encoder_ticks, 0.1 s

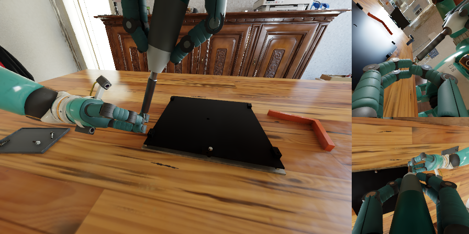R joints 99 52 -60 125 90 -79 20, 380 -1 993, 10 34 -94, 24 91 35, 24, tips 0 -22 145, 12 19 146, -12 19 146. L joints 89 55 -114 90 25 63 171, 387 38 868, -30 -95 -3, -66 18 73, 0, tips 0 6 129, 12 -5 130, -12 -4 130. Torso joints 443. Base. Camera 194 -6 1002, 84 -6 -54, -7 -100 0
3169,2640,1368,3470,3075,1149,2273,24,0,-22,145,12,19,146,-12,19,146,3060,2678,756,3072,2334,2761,3998,0,0,6,129,12,-5,130,-12,-4,130,443,0,0,2048

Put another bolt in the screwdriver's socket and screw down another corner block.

3174,2633,1365,3464,3075,1146,2276,9,0,2,134,12,1,139,-12,2,140,3060,2678,756,3072,2334,2761,3998,0,0,5,128,12,-4,129,-12,-3,129,443,0,0,2048
